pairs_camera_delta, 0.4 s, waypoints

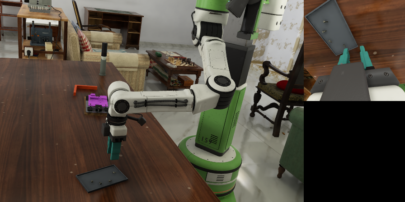R -137 185 1049, -14 92 36, -38 -39 84, 32. Base. Camera 629, 13 -92 -36

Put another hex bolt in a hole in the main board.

position x=+8 y=+36 z=-23 rotation rx=+0.5 ry=-4.5 rz=-2.5 | base forward=+0 left=+0 turn_left=+0.0
